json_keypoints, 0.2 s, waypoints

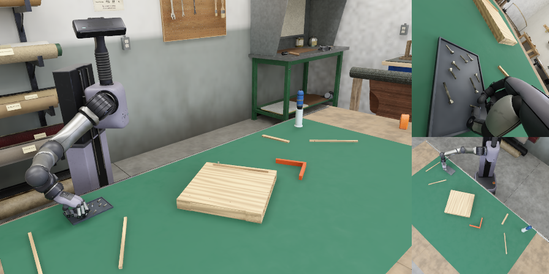R 151 -620 2, 0 0 -100, 100 9 0, 3, tips 15 28 90, 15 51 92, 5 36 62, -8 34 55. Base. Camera 732 -1494 654, -13 92 -37, 99 12 -4
{"arm": {"points": [151.7, -619.6, 122.4, 139.9, -620.7, 2.5, 162.5, -618.7, 2.4], "thumb": [14.9, 28.5, 90.3], "index": [15.3, 51.2, 91.8], "middle": [5.1, 36.5, 62.2], "ring": [-8.2, 33.8, 55.4]}, "base": [0.0, 0.0, 0.000]}

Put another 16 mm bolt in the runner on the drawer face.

{"arm": {"points": [151.3, -619.2, 120.5, 139.5, -620.3, 0.5, 162.2, -618.3, 0.4], "thumb": [15.0, 28.9, 90.4], "index": [15.3, 51.2, 91.7], "middle": [5.1, 36.5, 62.3], "ring": [-8.2, 33.8, 55.5]}}
